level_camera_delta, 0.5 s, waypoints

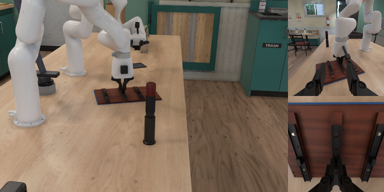R -95 538 1482, 0 100 -2, 97 0 24, 7. L -38 384 1760, -8 -1 -100, -100 0 8, 45. Camera 593, 1 37 93, 100 -2 0

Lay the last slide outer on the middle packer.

R500506501501499500493 L500500500500500500500
